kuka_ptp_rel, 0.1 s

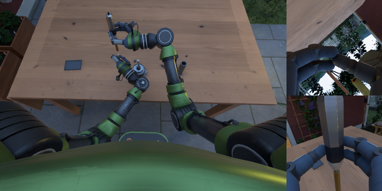R joints -19 17 102 80 -82 33, 585 153 347, 55 83 -10, 84 -55 1, 22, tips 0 -19 144, 12 20 146, -12 20 145. L joints -32 -1 92 -104 -83 -51, 584 162 158, 85 41 -32, -5 68 74, 0, tips 0 6 128, 12 -5 129, -12 -6 129. Torso joints 606. Base. Camera 90 2 825, 36 1 -93, 3 -100 0

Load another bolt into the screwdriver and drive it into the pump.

R: PTP_REL {A1 0.16, A2 0.28, A3 -0.41, A4 0.37, A5 -0.65, A6 -0.22}
R: GRIP(7.4)
L: PTP_REL {A1 0.54, A2 -0.69, A3 2.84, A4 3.30, A5 2.22, A6 -3.44}
